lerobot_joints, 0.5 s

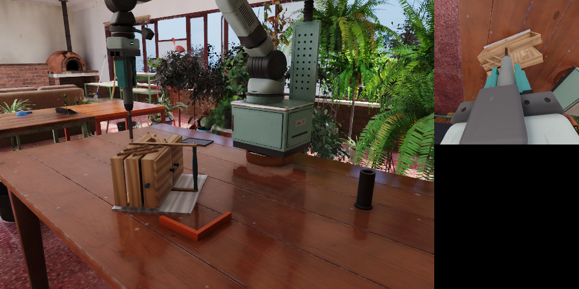R joints 7 37 -6 76 3 68 50, 551 -137 1100, 0 -1 -100, -89 -45 0, 35. Camera 1039 683 1165, -70 -66 -27, -68 73 -1
{"j1.pos": 7.0, "j2.pos": 36.7, "j3.pos": -6.1, "j4.pos": 75.6, "j5.pos": 3.2, "j6.pos": 68.1, "j7.pos": 49.8, "grip.pos": 37}

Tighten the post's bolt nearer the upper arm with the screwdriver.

{"j1.pos": 5.9, "j2.pos": 36.9, "j3.pos": -7.7, "j4.pos": 76.3, "j5.pos": 4.3, "j6.pos": 67.5, "j7.pos": 56.1, "grip.pos": 0}
